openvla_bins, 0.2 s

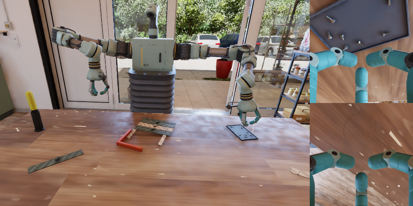R -320 -47 976, -2 92 38, -97 7 -22, 21, tips 0 -19 133, 16 9 132, -16 10 133. L 501 115 939, 22 92 32, -27 -26 93, 15, tips 0 16 133, 13 -7 133, -13 -8 133. Base. Camera 511, 2 -92 -38

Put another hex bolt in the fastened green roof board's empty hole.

126 130 127 128 128 128 40 128 128 128 128 128 128 128 128 128 126 128 127 128 128 127 27 128 128 128 128 128 128 128 128 128 120 138 123
